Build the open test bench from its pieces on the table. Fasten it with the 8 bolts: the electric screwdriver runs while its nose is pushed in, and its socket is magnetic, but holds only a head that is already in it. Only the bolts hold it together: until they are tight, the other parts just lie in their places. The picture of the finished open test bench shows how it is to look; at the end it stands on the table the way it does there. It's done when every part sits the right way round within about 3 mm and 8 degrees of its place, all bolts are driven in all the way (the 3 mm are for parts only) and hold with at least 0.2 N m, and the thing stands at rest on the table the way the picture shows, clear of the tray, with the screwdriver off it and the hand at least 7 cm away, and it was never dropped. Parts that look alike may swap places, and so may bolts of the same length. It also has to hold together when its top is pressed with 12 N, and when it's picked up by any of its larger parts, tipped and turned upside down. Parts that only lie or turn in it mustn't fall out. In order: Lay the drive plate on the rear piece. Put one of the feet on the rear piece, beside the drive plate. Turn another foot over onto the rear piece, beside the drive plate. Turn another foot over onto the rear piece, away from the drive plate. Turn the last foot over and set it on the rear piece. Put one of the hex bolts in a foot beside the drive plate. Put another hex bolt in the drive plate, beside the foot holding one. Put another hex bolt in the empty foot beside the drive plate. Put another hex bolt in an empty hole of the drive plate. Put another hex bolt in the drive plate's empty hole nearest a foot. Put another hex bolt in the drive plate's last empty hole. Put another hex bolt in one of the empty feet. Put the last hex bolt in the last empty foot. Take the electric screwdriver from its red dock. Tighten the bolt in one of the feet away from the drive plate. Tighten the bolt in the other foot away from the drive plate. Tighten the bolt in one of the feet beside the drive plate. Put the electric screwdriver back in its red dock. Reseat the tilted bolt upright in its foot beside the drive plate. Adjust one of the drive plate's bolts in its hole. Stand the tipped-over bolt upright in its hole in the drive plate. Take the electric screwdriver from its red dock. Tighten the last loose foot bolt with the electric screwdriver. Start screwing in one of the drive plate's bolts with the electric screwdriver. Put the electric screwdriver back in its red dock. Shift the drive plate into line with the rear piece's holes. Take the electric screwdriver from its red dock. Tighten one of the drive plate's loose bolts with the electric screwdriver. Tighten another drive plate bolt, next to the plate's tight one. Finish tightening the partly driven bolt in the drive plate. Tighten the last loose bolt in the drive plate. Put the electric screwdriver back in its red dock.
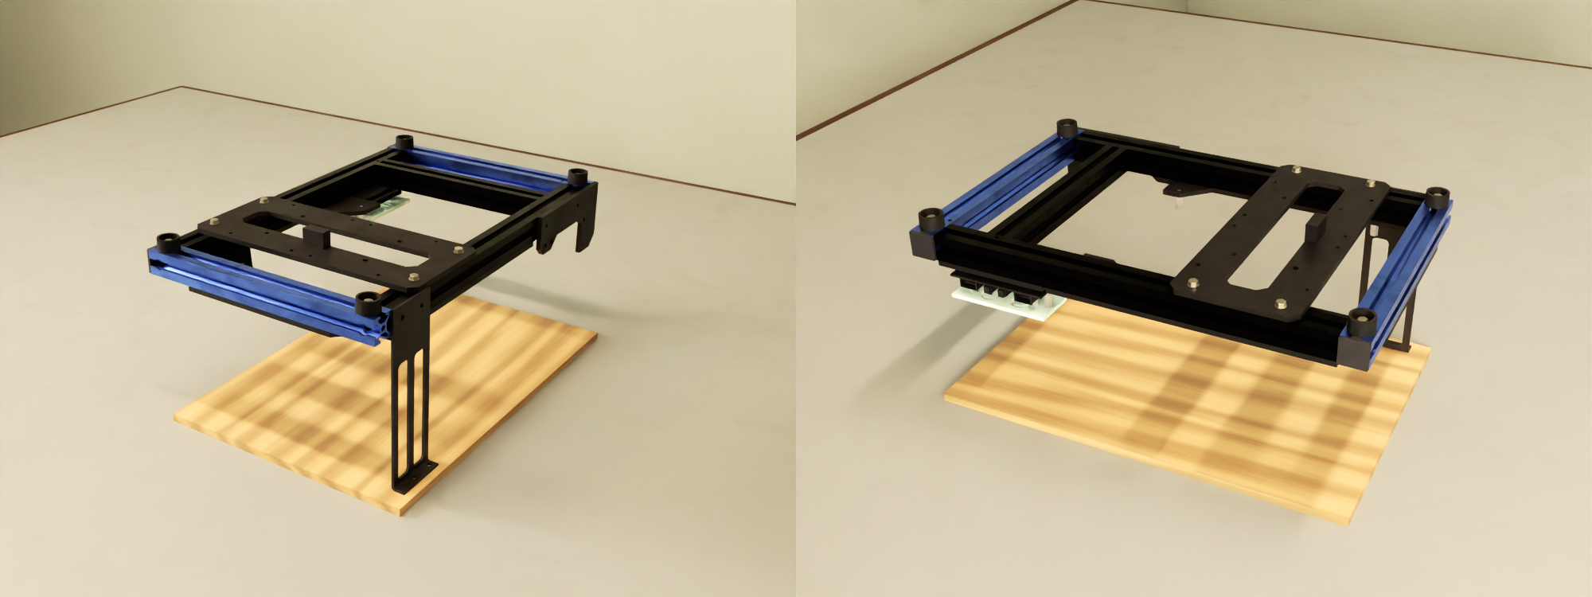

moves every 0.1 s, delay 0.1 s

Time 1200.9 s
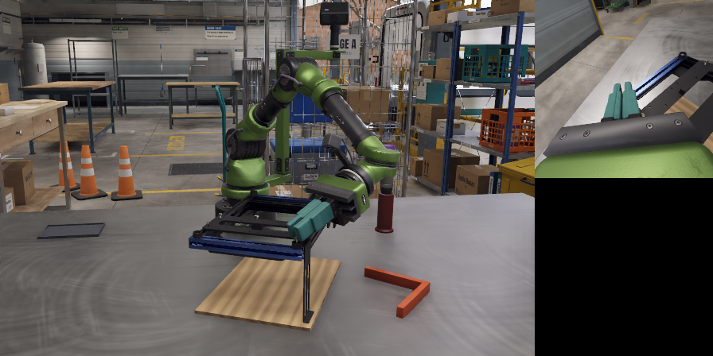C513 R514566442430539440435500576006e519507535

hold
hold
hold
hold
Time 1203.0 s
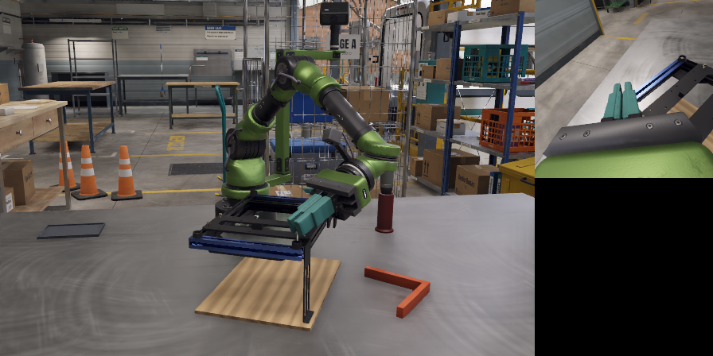C513 R514563441430539440435500576006e518506535

R508498490
R508498491
R506499493
R505499495
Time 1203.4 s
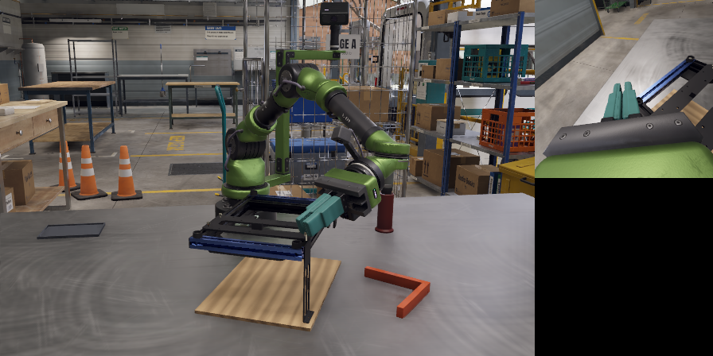C513 R517562437430539440435500576006e520510533

R503500497
R501500498
hold
hold
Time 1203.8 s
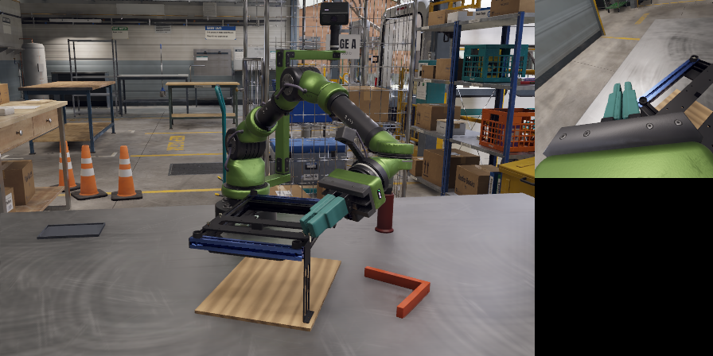C513 R518562435430539440435500576006e521512532

hold
hold
hold
hold
R501500500
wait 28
R499501502
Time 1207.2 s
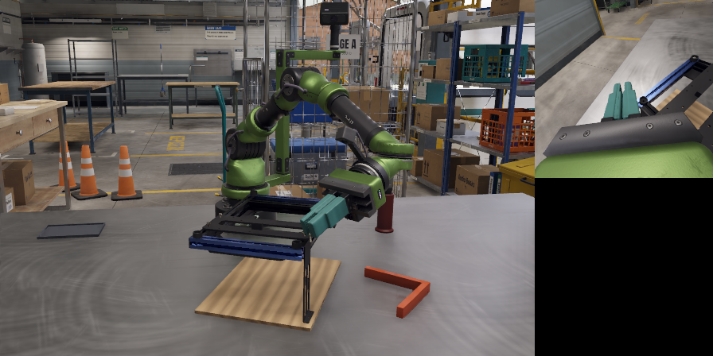C513 R519562435430539440435500576006e521512532

R497501503
R497501504
R496501505
R495501507
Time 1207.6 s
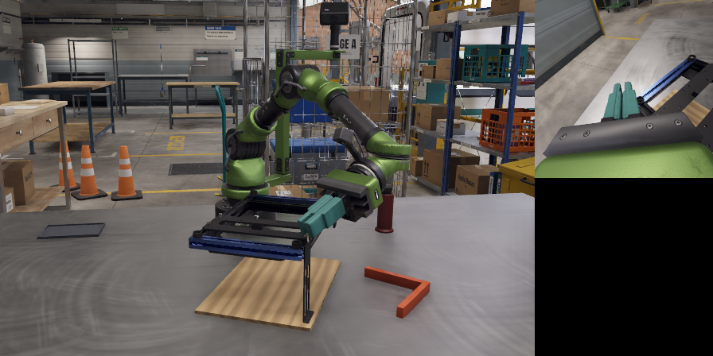C513 R517563437430539440435500576006e521511532

R494501508
R494502508
R494503508
R494503506
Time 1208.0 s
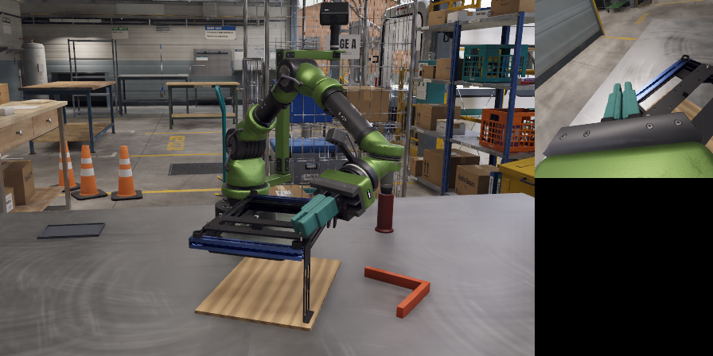C513 R515564440430539440435500576006e519507534

R495503505
R498504503
R500504501
R500503500
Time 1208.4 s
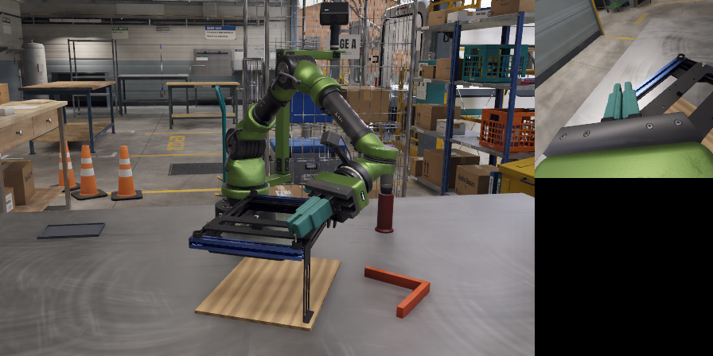C513 R513565442430539440435500576006e518506535

hold
R500501500
hold
hold
hold
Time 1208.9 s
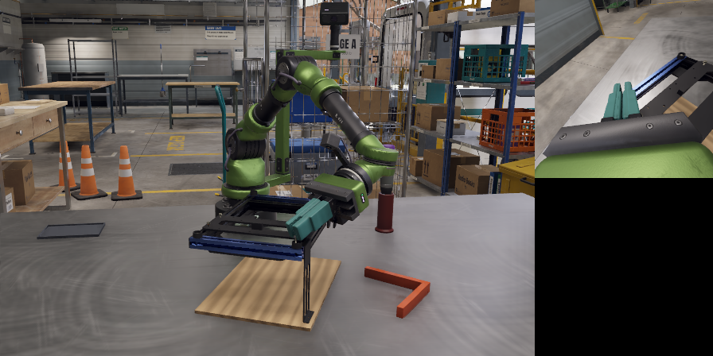C513 R513566442430539440435500576006e519506535

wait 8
R500501500
R500502500
R500502500
R500502500
R500503500
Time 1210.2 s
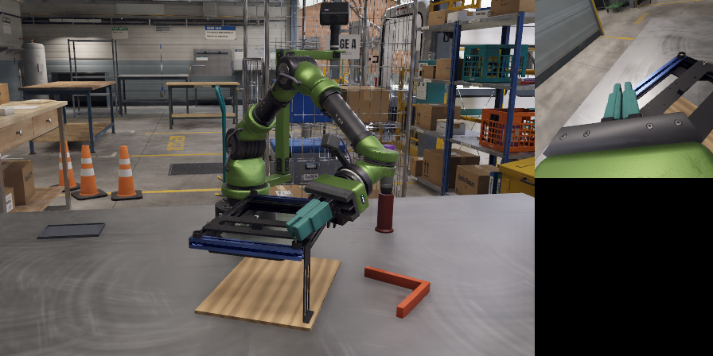C513 R513566442430539440435500576006e519506535

hold
hold
hold
hold
hold
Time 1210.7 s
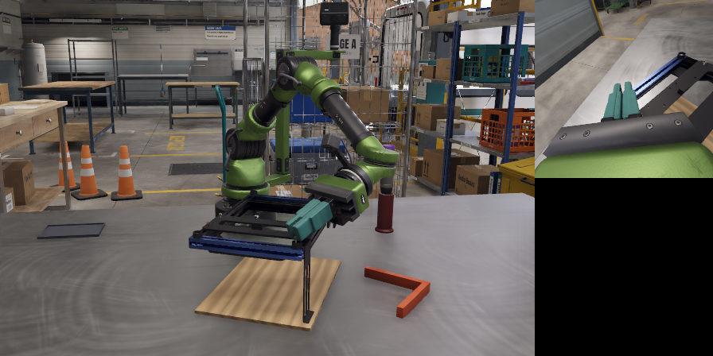C513 R513566442430538440435500576006e519506535

hold
hold
hold
hold
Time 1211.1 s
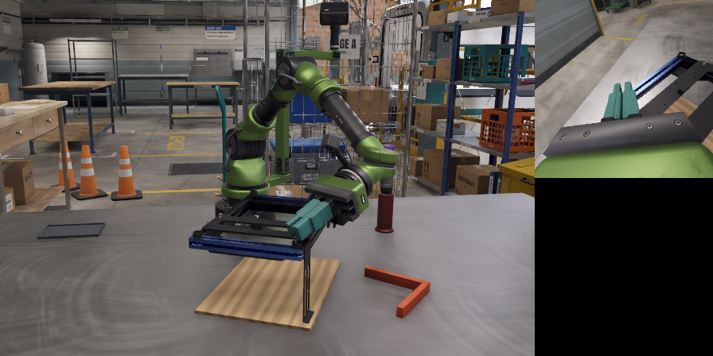C513 R513566442430538440435500576006e519506535

hold
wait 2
R501502499
hold
R501501500
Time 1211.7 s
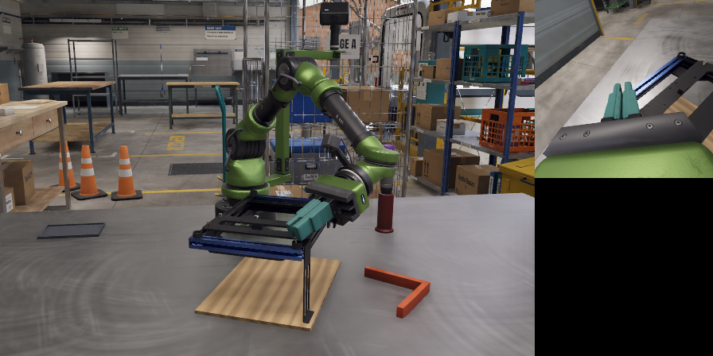C513 R513566442430539440435500576006e519507535

R501501501
hold
R500501502
R499501501
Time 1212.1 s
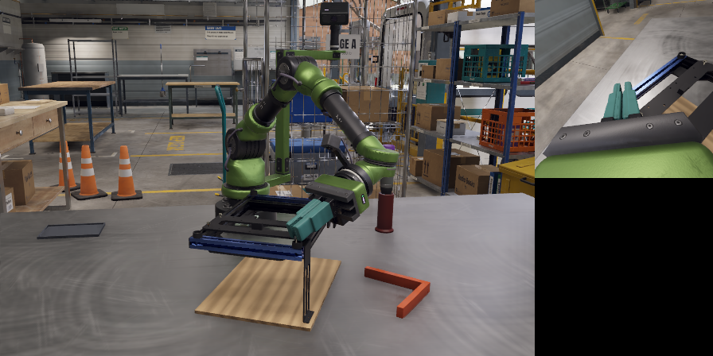C513 R513566442430539440435500576006e519506535

hold
R499501499
R499501498
hold
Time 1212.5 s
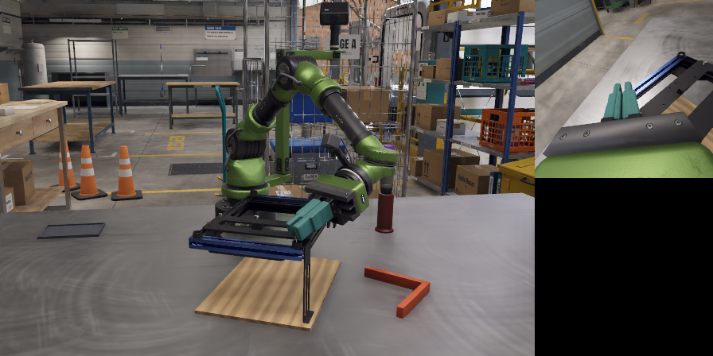C513 R513566442430539440435500576006e519506535

R499501498
R500501499
hold
hold
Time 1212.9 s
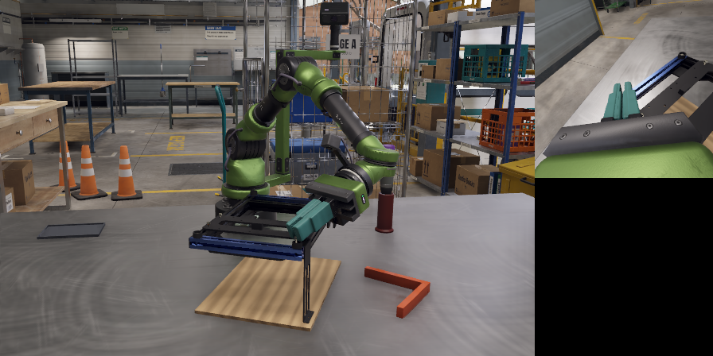C513 R513566442430539440435500576006e519507535

R500502501
hold
R500503501
hold
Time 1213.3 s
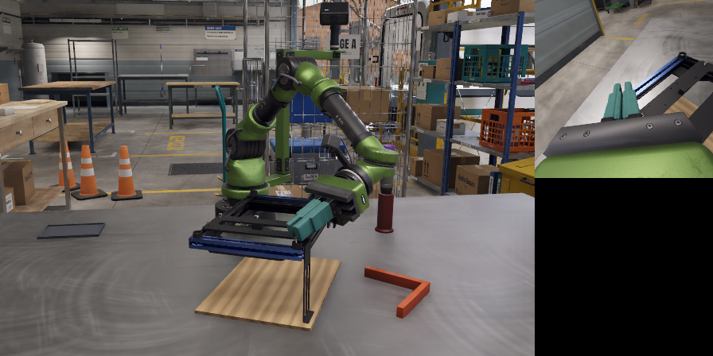C513 R513566442430538440435500576006e519506535

hold
hold
hold
hold
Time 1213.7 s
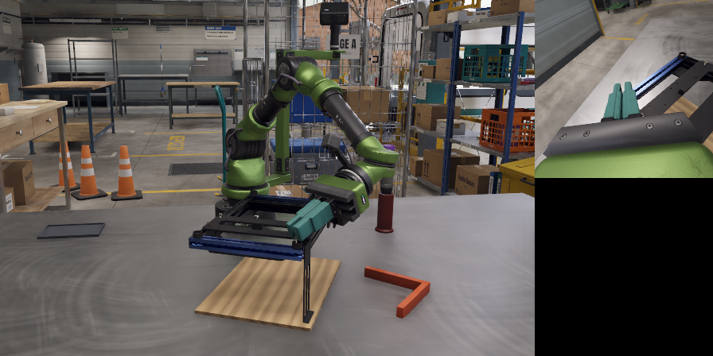C513 R513566442430538440435500576006e519507535

hold
hold
hold
hold
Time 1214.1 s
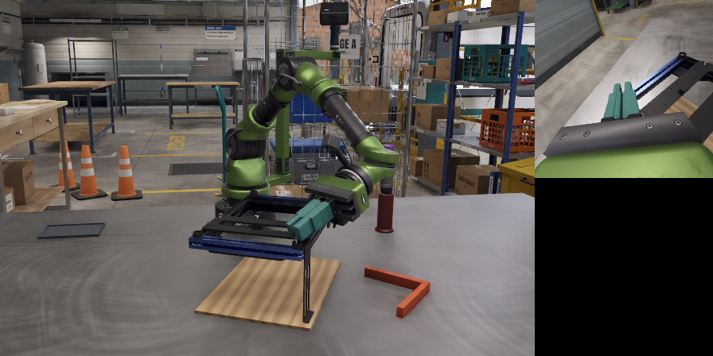C513 R513566442430538440435500576006e519507535

hold
hold
hold
R500501501
